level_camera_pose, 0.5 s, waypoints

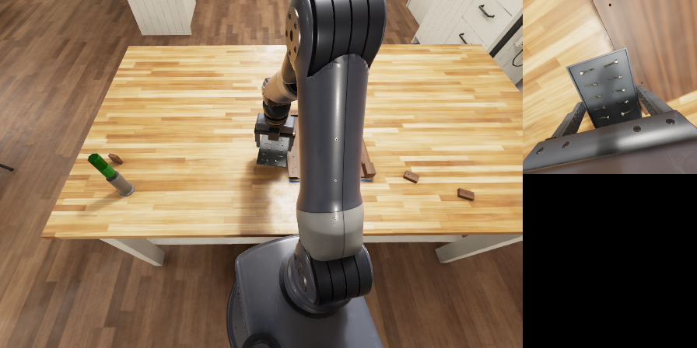R 43 646 500, 1 100 0, 99 0 -16, 96. Base. Camera 1480, 0 86 51, 100 0 0
R511661375501600500599500484096 B500500500

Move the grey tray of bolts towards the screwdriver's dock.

R485667369500600500599500511086
